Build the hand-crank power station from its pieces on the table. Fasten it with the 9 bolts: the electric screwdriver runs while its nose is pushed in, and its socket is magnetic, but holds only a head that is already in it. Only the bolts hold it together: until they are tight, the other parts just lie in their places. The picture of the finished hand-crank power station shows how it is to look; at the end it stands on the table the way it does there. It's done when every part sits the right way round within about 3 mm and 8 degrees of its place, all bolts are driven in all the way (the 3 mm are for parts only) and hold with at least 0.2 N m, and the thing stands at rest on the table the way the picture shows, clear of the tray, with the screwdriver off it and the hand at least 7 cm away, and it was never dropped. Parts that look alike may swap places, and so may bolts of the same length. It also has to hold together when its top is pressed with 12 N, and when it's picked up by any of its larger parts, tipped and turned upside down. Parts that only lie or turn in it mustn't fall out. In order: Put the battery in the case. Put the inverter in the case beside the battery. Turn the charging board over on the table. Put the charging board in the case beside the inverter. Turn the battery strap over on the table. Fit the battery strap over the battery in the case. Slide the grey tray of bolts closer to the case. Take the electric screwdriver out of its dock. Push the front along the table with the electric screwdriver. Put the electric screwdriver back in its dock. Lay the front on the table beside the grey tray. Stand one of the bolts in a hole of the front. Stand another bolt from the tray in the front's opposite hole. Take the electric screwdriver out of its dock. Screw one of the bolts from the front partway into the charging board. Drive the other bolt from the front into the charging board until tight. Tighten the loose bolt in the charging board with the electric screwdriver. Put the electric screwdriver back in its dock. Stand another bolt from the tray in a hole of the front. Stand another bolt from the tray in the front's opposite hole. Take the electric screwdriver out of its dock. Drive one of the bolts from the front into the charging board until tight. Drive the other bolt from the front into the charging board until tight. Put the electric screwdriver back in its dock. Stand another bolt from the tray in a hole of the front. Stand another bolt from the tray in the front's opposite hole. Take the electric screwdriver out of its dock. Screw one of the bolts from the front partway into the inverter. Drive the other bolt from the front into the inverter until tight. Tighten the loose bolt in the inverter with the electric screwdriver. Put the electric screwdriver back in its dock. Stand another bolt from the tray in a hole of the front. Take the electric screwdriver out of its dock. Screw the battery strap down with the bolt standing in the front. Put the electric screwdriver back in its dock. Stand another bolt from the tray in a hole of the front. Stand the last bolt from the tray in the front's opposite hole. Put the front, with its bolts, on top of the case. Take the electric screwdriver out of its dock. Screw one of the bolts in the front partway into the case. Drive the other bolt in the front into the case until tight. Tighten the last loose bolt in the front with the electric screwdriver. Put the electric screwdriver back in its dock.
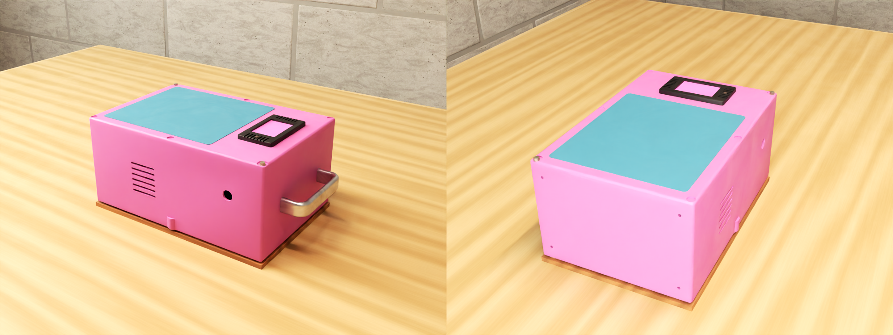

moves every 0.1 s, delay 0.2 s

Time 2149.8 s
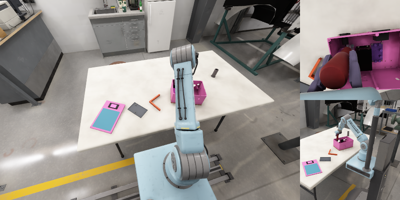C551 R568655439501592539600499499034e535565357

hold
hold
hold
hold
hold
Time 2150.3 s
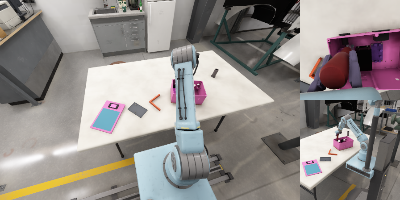C551 R568655439500592539600500499034e536566358

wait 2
R500500500
R499502500
R499503500
R499504500
R499504500
R499504499
R500504499
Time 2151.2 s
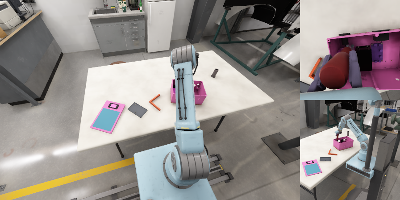C551 R568656439501592539600500499034e536566358

R500504500
hold
R499504500
hold
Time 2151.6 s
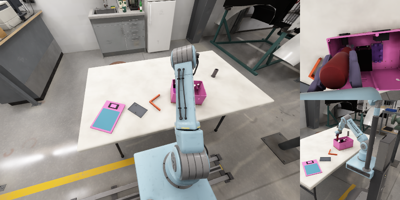C551 R568656439501592539600500499034e536566358

hold
R500504500
hold
hold
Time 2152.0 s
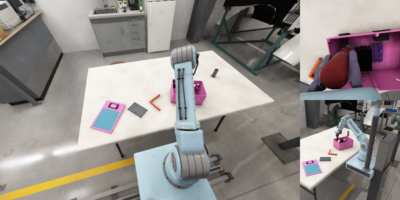C551 R568656439501592539600500499034e536566358

R499504500
hold
R500505500
hold
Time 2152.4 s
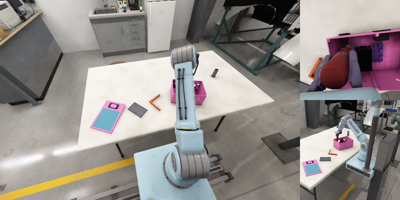C551 R568656439501592539600500499034e536566358

hold
hold
hold
hold
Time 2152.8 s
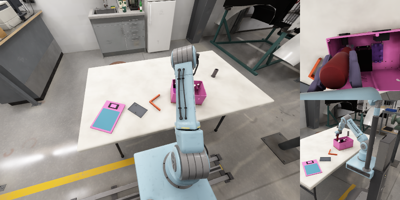C551 R568656439500592539600500499034e536566358

R499505500
hold
hold
hold
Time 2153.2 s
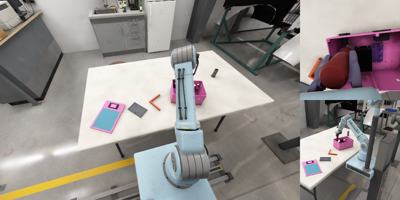C551 R568657439501592539600500499034e536566358

hold
hold
hold
hold
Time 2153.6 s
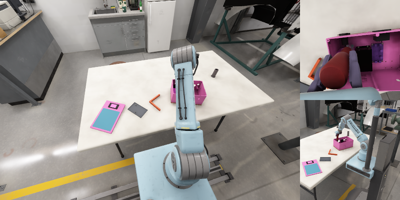C551 R568657439501592539600500499034e536566358

hold
hold
hold
hold
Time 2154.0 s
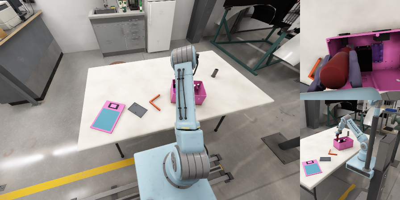C551 R568657439501592539600500499034e536566358

R499505500
hold
hold
hold
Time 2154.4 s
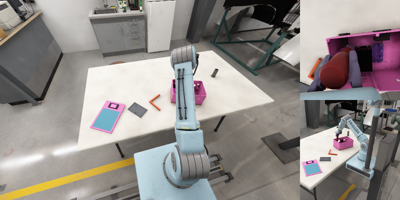C551 R568657439501592539600500499034e536566358

hold
hold
R500504500
hold
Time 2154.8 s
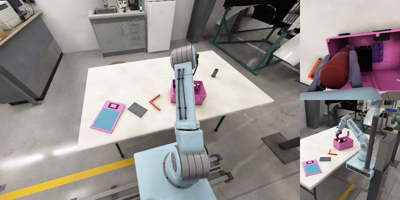C551 R568657439501592539600500499034e536566358

hold
R499504500
hold
hold
